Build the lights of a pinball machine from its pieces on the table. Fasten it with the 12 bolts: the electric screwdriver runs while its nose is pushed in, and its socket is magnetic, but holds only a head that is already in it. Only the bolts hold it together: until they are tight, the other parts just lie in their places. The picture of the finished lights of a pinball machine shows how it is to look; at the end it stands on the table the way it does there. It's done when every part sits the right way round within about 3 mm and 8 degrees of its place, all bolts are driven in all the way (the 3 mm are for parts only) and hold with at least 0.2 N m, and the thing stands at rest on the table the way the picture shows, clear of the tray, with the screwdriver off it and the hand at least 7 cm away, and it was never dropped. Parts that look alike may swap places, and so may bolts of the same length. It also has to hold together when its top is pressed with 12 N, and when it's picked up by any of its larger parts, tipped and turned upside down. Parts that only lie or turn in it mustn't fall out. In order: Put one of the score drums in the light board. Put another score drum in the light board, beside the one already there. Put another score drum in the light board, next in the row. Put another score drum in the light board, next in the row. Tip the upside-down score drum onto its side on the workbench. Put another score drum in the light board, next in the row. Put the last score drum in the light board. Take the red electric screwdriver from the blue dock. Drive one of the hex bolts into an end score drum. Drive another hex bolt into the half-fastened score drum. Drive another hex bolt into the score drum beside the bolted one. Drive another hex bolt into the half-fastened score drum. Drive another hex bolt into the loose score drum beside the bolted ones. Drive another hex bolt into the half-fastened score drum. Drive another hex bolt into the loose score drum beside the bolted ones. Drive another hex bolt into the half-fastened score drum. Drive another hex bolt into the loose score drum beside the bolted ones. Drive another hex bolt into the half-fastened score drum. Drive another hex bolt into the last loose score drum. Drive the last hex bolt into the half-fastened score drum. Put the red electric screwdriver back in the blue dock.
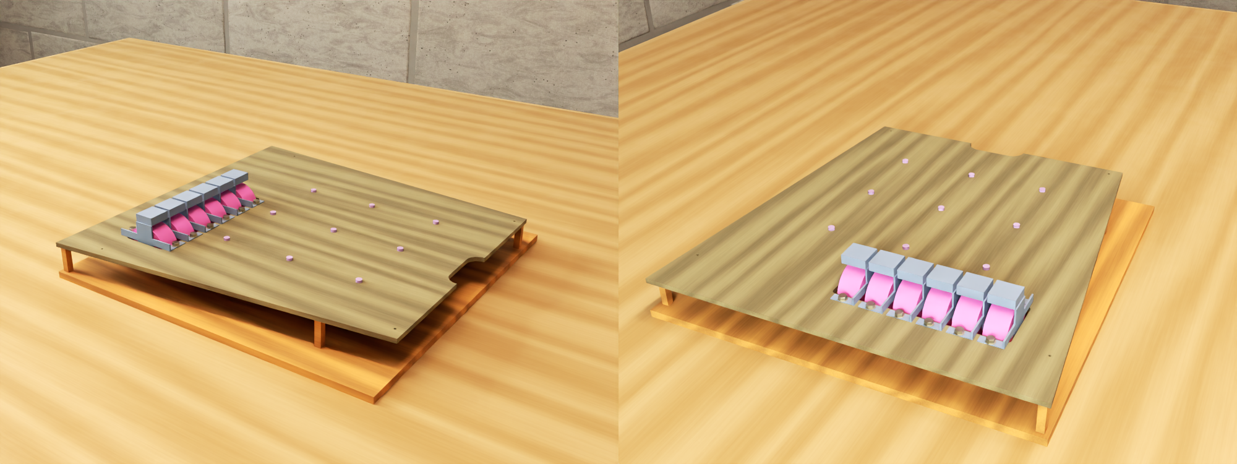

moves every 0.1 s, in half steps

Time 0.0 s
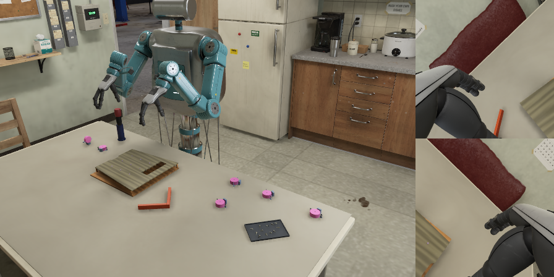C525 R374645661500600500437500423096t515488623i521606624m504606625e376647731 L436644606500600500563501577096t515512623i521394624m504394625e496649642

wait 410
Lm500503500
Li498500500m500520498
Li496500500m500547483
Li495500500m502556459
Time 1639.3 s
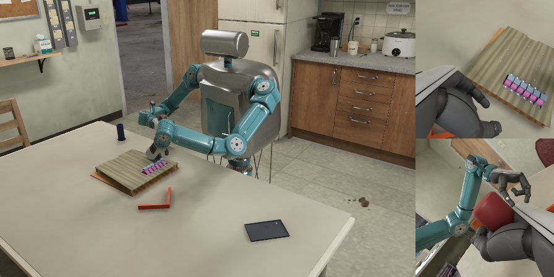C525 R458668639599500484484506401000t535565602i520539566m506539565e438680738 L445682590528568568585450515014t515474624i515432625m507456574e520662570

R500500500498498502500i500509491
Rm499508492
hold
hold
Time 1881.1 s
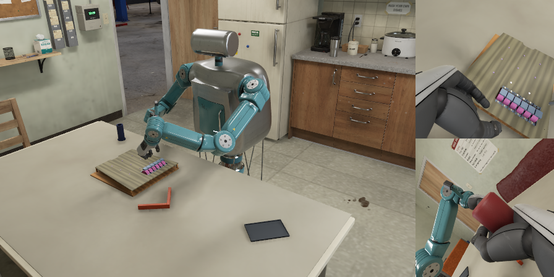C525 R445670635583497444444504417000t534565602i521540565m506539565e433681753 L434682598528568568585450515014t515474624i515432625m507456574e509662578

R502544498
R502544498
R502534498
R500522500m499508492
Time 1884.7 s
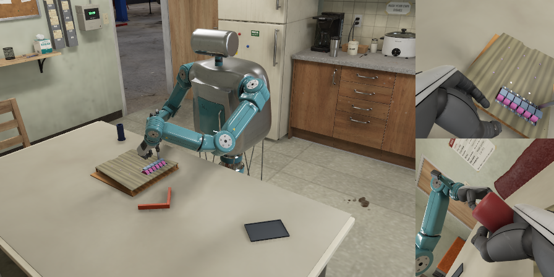C525 R446680635583497444444504417000t534565602i520540566m506539565e440686751 L434682598528568568585450515014t515474624i515432625m507456574e509662578

hold
hold
hold
hold
Rm500508492
hold
Rm501508492
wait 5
Ri501509492
hold
hold
hold
R500500500
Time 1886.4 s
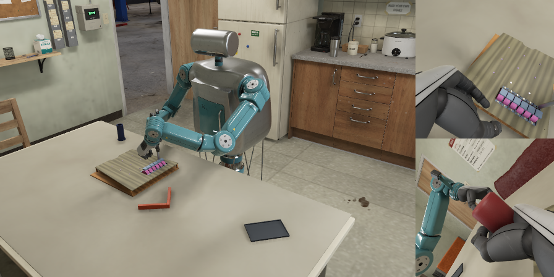C525 R446680635583497444444504417000t534565602i520540565m506539565e440686751 L434682598528568568585450515014t515474624i515432625m507456574e509662578

R498502498
R496504499
R496504499
hold
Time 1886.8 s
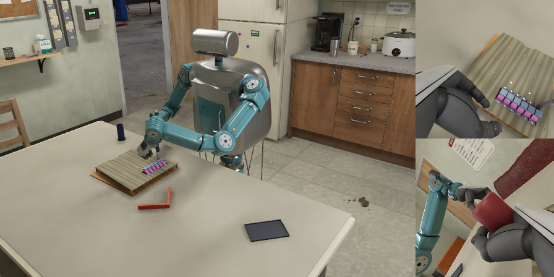C525 R445681634583497444444504417000t534565602i520540565m506539565e440686751 L434682598528568568585450515014t515474624i515432625m507456574e509662578

R500502500
hold
R502502500
hold
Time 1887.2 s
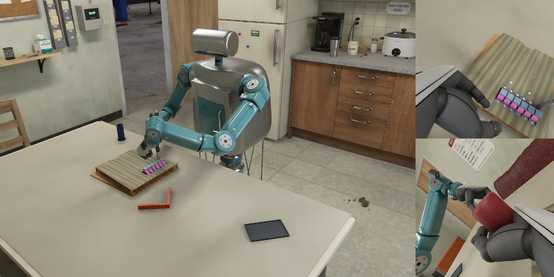C525 R445682634583497444444504417000t534565602i520540565m506539565e440687751 L434682598528568568585450515014t515474624i515432625m507456574e509662578

hold
R500500500
Rm499508493
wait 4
Rm501508492
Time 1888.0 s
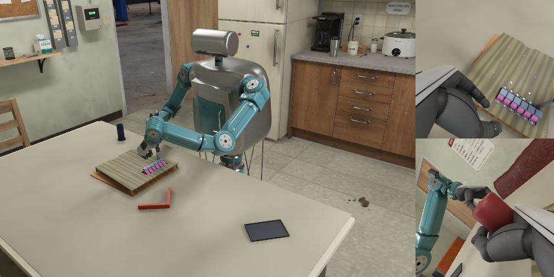C525 R445682634583497444444504417000t534565602i520540565m505540565e440687750 L434682598528568568585450515014t515474624i515432625m507456574e509662578

hold
hold
hold
hold
hold
hold
hold
hold
hold
hold
Rm500507492
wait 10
Ri501509493
hold
hold
Rm500507491
hold
hold
hold
R500500502500500502500
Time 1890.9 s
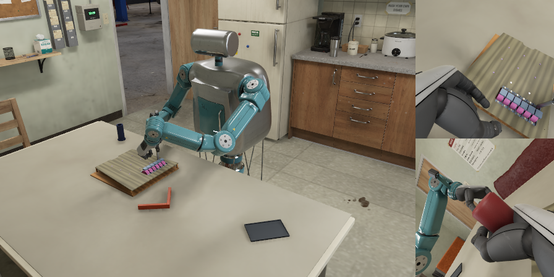C525 R445682634583497444444504417000t534565602i520540566m505539565e440687750 L434682598528568568585450515014t515474624i515432625m507456574e509662578

Ri501509492
R500502500
hold
R500502500
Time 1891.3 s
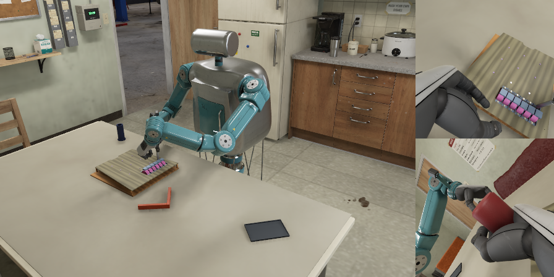C525 R445682634583498444444504417000t534565602i520540565m505539564e441687750 L434682598528568568585450515014t515474624i515432625m507456574e509662578

hold
R500502500m500508492
hold
R500502500
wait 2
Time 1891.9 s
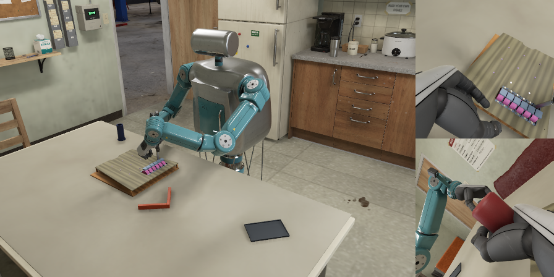C525 R445683634583498444444504417000t534565602i520540565m505539565e441687750 L434682598528568568585450515014t515474624i515432625m507456574e509662578

hold
hold
Ri502509492
hold
hold
hold
hold
hold
Ri501509492
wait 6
Ri500509492
hold
hold
hold
hold
hold
Ri501509492
hold
hold
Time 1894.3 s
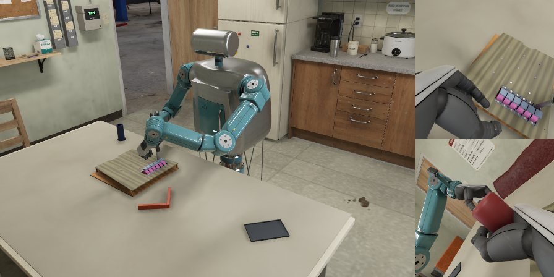C525 R445683634583498444444504417000t534565602i520540565m505539565e440687751 L434682598528568568585450515014t515474624i515432625m507456574e509662578

Ri502509492
R500502500
R502504500
hold
R502504500
hold
R500506500
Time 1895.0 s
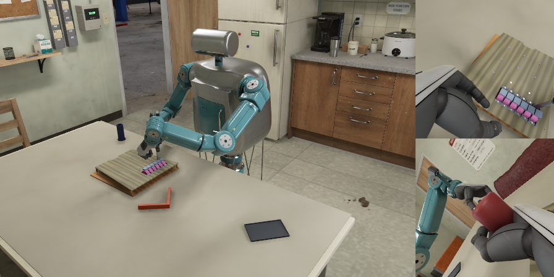C525 R446683634583499444444503417000t534565602i521540565m505539565e441687750 L434682598528568568585450515014t515474624i515432625m507456574e509662578

R500506500
hold
Ri501509492
R500504498
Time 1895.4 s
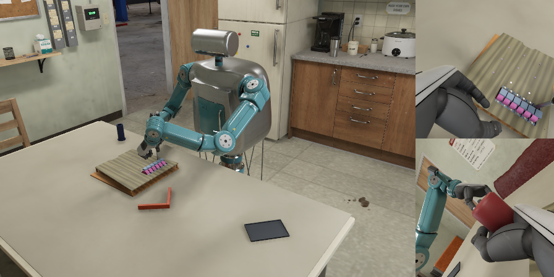C525 R446683634583499444444503417000t534565602i521540565m505539565e441687750 L434682598528568568585450515014t515474624i515432625m507456574e509662578

hold
R500506500
Rm500508493
hold
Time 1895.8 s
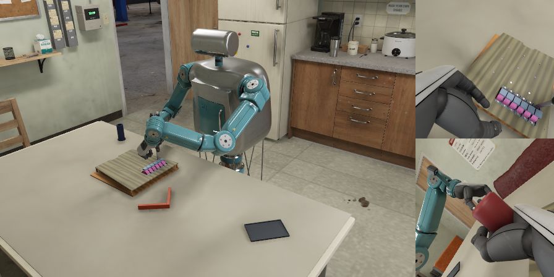C525 R446684634583499444444503417000t534565602i520540565m505539565e441687750 L434682598528568568585450515014t515474624i515432625m507456574e509662578

hold
hold
Ri500509492
R500506500
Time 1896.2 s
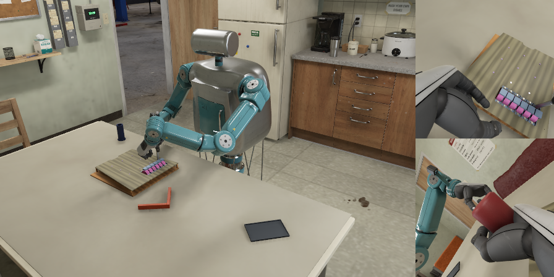C525 R446684634583499444444504417000t534565602i520540565m505539565e441687750 L434682598528568568585450515014t515474624i515432625m507456574e509662578

hold
hold
hold
hold
